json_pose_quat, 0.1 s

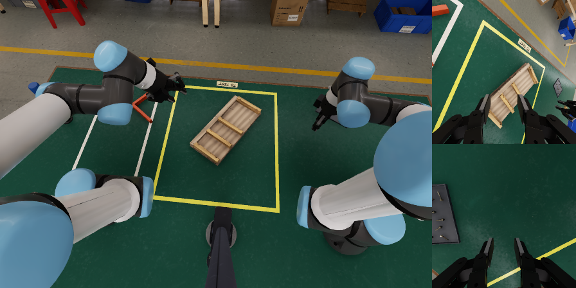R 436 -337 89, 0 1 -100, -83 56 1, 36. L 419 202 211, 34 -39 -85, 34 -79 50, 46. Camera -96 7 845, 47 5 -88, 11 -99 0
{"right": {"position": [0.436, -0.337, 0.089], "rotation": [0.004, -0.470, 0.883, 0.005], "gripper": 0.036}, "left": {"position": [0.419, 0.202, 0.211], "rotation": [0.237, 0.939, 0.216, 0.128], "gripper": 0.046}}

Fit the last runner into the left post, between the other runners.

{"right": {"position": [0.438, -0.389, 0.090], "rotation": [-0.002, -0.466, 0.885, 0.003]}}
